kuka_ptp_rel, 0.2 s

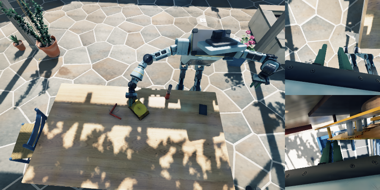R joints 65 74 -59 53 23 26 -119, 595 -717 840, 97 -1 -23, 2 100 1, 6. L joints 120 74 -65 115 96 -107 -152, 441 394 1039, 15 0 -99, -23 -97 -3, 30. Torso joints 376. Base. Camera 1254 -565 2187, -50 -3 -86, -6 100 0

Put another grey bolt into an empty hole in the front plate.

R: PTP_REL {A1 -0.08, A2 -0.15, A3 0.04, A4 -0.23, A5 0.02, A6 0.14, A7 -0.08}
R: GRIP(0.2)
